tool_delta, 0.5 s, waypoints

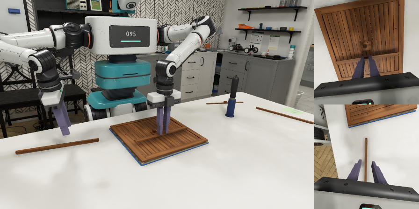R -324 371 715, 9 98 20, 25 17 -95, 39. L 37 411 792, 0 100 0, 85 0 52, 17. Base. Camera 457, 1 35 94, 100 -3 0

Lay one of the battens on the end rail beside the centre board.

R434497521482483484500 L500500500500500500483
